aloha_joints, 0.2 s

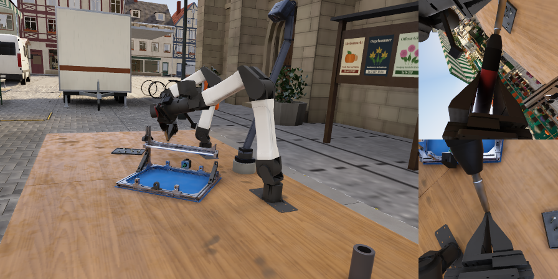R joints -29 -12 134 68 58 84, 267 -271 92, 13 53 -84, 91 -40 -12, 2. L joints 60 12 107 -15 94 42, 322 -181 206, 56 -80 -24, 54 56 -63, 31. Camera 655 1112 408, -39 -90 -21, -92 39 5
[1.043, 0.205, 1.876, -0.270, 1.648, 0.726, 0.41, -0.514, -0.210, 2.338, 1.189, 1.017, 1.459, 0.03]

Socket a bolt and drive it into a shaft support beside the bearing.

[1.043, 0.205, 1.876, -0.269, 1.647, 0.724, 0.28, -0.512, -0.212, 2.338, 1.191, 1.013, 1.464, 0.00]
